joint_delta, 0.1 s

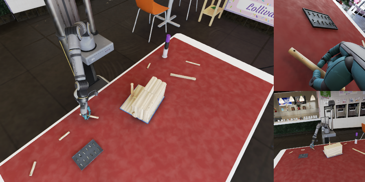R joints 44 58 7 75 -43 11 59, 534 -371 17, 14 9 -99, 54 -84 0, 1, tips 15 29 90, 15 49 91, 5 37 53. Torso joints 518. Base. Camera 1099 -549 946, -41 46 -79, 74 67 1

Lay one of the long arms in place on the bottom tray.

R503494504504502504497499t500505498i501495498m500500500 B500500500
